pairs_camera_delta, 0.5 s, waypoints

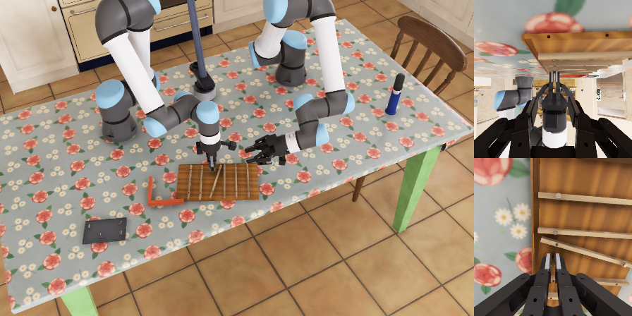R -96 28 1819, 2 68 73, 9 72 -68, 6. L 52 -14 1782, -92 26 28, 0 73 -68, 48. Camera 2151, -1 -68 -73

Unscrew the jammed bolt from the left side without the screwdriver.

R: position x=+0 y=+1 z=+1 rotation rx=-0.1 ry=-10.4 rz=-11.6 grip=-6 | L: position x=+0 y=+0 z=+0 rotation rx=+0.1 ry=+0.0 rz=-0.1
